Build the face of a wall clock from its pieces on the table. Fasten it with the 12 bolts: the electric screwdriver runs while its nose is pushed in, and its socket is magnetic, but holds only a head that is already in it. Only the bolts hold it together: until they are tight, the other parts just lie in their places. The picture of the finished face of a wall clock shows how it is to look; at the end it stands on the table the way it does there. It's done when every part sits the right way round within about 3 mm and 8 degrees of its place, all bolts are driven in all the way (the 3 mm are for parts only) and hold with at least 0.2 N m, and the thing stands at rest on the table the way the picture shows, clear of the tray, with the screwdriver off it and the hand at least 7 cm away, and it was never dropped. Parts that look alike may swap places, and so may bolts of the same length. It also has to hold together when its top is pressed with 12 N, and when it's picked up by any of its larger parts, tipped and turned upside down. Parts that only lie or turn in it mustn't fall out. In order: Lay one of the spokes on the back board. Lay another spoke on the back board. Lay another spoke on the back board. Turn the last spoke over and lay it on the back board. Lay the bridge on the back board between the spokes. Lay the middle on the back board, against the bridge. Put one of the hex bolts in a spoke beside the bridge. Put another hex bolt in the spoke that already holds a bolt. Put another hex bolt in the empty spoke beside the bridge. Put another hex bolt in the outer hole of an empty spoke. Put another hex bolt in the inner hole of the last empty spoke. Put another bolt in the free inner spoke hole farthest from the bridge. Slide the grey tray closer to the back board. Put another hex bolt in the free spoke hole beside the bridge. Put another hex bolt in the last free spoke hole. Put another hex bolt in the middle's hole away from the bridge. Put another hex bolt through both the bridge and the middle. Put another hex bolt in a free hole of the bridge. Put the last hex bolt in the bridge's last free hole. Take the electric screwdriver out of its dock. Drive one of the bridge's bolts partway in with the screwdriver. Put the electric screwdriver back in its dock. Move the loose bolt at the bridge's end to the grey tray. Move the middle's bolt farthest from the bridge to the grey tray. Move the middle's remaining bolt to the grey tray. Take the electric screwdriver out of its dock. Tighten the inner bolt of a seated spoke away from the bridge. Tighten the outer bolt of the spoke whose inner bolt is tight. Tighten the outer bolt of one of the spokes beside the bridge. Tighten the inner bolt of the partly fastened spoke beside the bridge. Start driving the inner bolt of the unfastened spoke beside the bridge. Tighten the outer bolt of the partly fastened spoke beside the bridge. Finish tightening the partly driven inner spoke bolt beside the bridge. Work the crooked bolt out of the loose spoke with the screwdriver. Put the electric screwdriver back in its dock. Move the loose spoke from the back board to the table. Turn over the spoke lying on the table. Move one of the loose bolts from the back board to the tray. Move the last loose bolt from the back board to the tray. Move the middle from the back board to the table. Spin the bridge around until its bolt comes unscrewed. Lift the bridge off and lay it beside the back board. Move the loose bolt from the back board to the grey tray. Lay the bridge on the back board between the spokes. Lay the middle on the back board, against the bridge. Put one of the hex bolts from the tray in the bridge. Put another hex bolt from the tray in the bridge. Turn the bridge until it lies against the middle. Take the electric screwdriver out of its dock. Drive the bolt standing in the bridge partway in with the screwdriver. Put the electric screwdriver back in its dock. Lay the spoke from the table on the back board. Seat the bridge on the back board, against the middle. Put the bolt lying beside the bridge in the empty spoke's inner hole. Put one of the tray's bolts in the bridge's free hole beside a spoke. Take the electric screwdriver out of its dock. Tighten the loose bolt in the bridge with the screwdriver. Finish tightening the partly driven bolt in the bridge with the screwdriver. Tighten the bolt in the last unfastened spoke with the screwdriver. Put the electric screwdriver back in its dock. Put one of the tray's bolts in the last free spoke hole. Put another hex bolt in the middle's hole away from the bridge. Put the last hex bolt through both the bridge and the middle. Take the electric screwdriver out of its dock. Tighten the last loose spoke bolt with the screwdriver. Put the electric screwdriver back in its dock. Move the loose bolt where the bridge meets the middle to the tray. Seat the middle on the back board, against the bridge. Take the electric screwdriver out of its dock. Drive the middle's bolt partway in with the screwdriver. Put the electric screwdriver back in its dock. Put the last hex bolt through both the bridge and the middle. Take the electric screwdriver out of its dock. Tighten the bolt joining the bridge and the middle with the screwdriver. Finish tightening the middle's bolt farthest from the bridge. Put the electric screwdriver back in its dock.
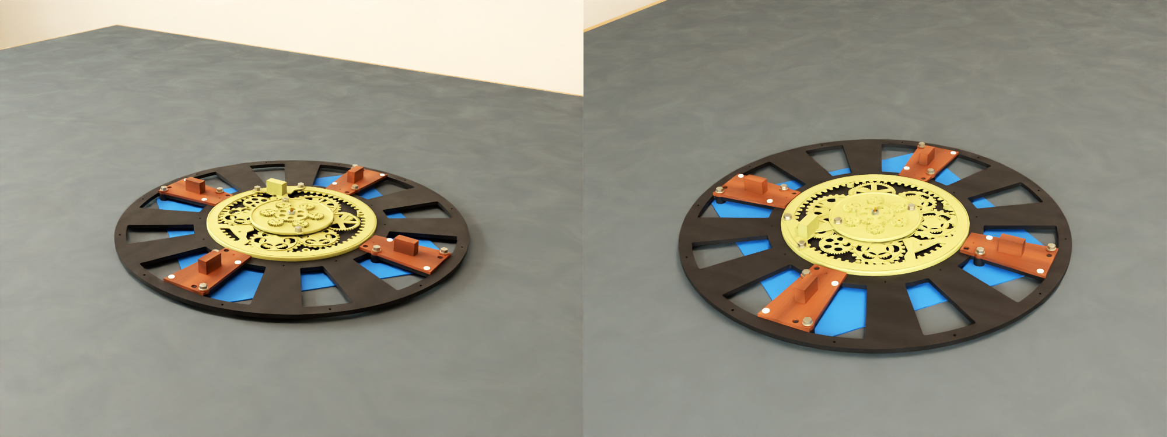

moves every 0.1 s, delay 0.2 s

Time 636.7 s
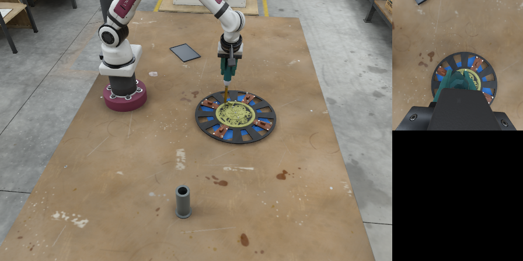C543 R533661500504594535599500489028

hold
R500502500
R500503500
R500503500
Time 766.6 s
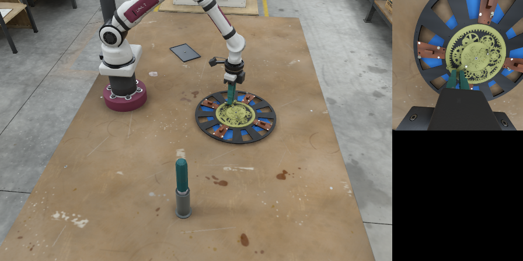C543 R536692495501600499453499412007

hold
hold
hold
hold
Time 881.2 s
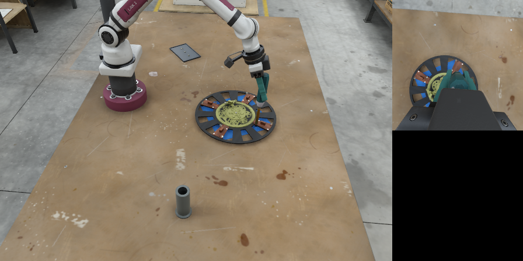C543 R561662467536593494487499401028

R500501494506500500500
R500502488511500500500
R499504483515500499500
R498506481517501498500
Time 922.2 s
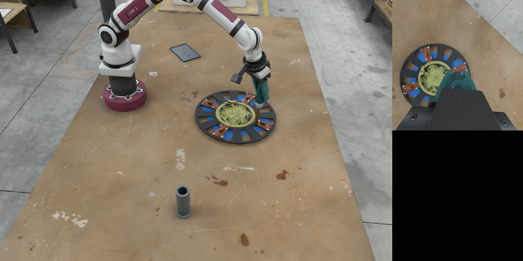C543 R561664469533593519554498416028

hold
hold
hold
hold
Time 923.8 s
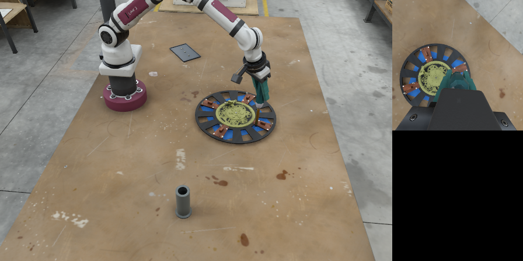C543 R561664469533593519554498416028

R504502506495500504500
R506501511490501506500
R507503515487501506500
R507505518485500506500
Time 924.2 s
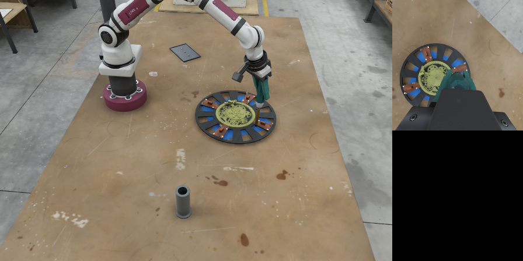C543 R561663470530594515554496416028

R507507519483499507500
R507508518484499506500
R507507515487499504500
R506506512491499503500
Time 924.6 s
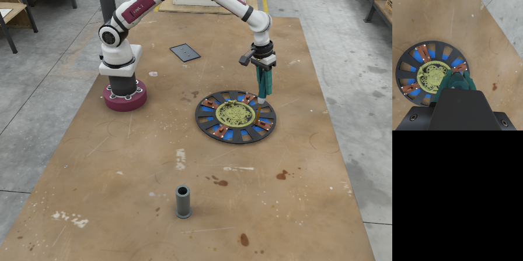C543 R564664476522597495554484417028

R504502507496499501500
R502497504
R500490500505500497500
R499486495508502496500
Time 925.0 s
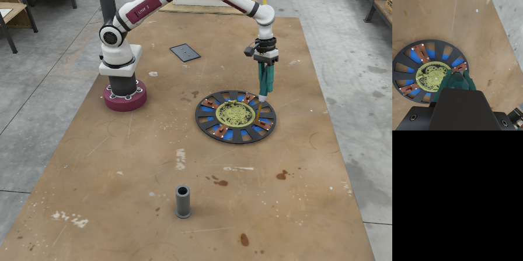C543 R566666482514596477556473422028

R503486492508506494500
R508489488507512493500
R514488482509521490500
R519488477512529487500
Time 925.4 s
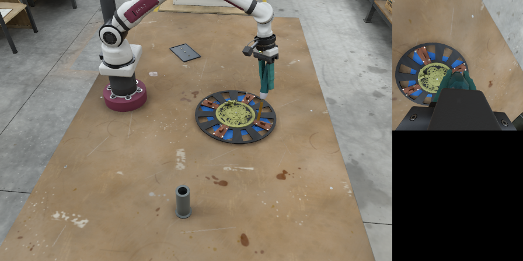C543 R567662481520597485552477417028

R520491475514532487500
R519495476514530489500
R515498481511523492500
R509500487507516496500
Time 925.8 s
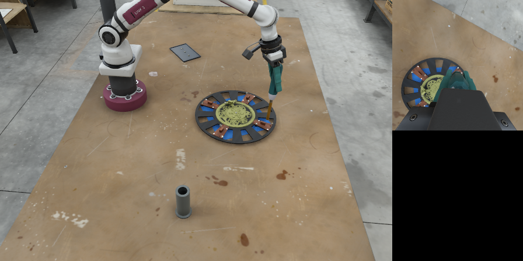C543 R573658472530595492514487402028

R504500494503508498500
hold
hold
hold
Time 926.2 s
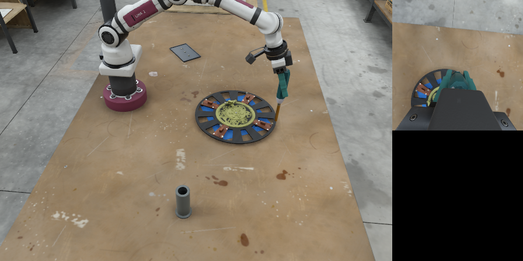C543 R578658466536593495490499401028

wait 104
R500499499500500501500
hold
R500499499501500501500
R500499499500500501500
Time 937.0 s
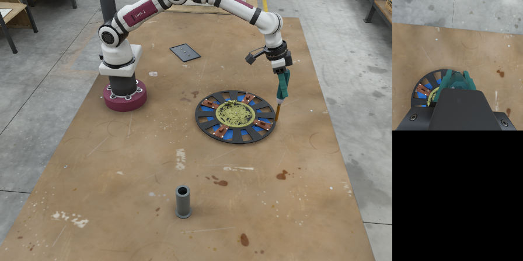C543 R578658466536593495489499401028

R500499499500500501500
R500499500
hold
hold
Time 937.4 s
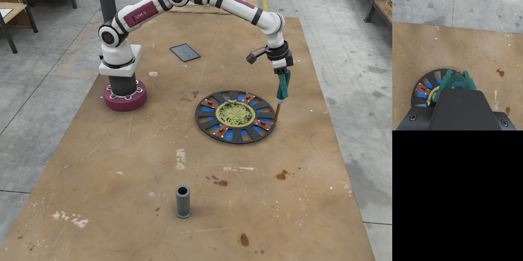C543 R578658466534594495489499401028

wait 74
R500499500500500501500
R501499500
R503500500501500502500
R505500498501500503500
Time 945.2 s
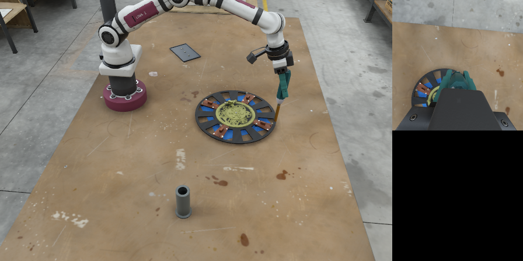C543 R578658466534594495489499401028

R505500497502500504500
R505500498502500504500
R504500499501500503500
R503500499
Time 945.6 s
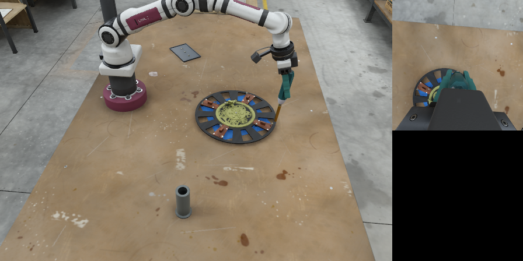C543 R579658465528596498489501401028

R502500499501500501500
hold
hold
hold
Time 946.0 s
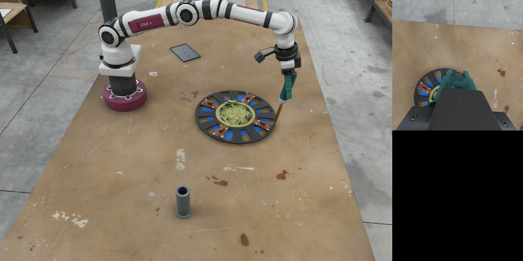C543 R581658465526597499489502401028

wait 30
R498501501
R496502501
R496503501
R496503500
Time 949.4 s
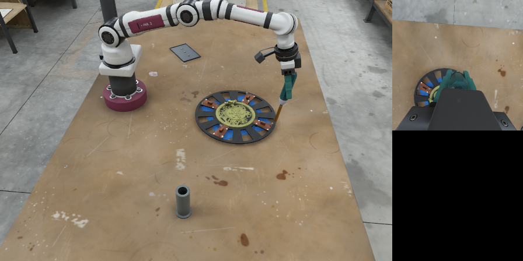C543 R580659465526597499489502401028

R497502500
R497502500
hold
hold
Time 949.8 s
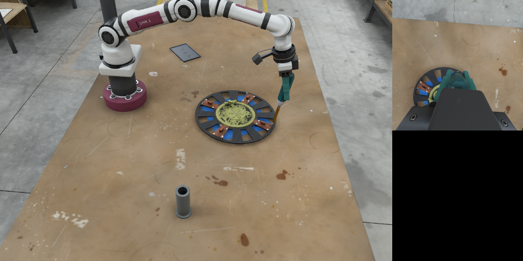C543 R579660465526597499489502401028

hold
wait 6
R500501500
R500502500
R500502501
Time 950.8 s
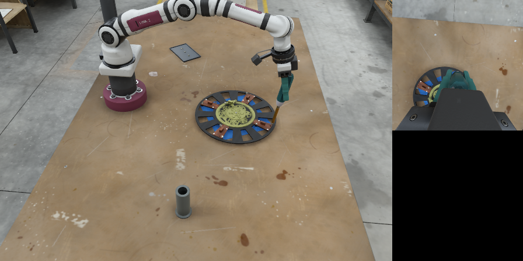C543 R578661465526597499489502401028

R499502501
R499502500
R500502500
R500503500
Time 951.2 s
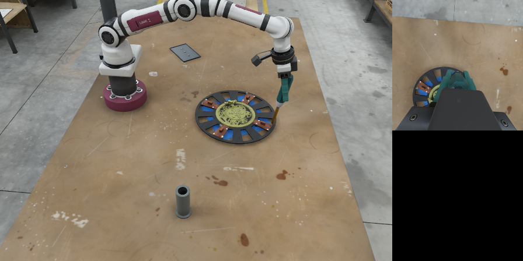C543 R578662465526597499489502401028

R500504500
R500499500
hold
hold
